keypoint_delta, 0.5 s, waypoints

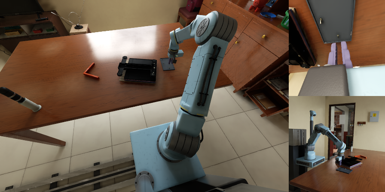R 197 557 662, -1 100 0, 98 0 20, 11. Base. Camera 618, 0 84 54, 100 0 0

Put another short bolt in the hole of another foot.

R498546501501500498501499499 B500500500
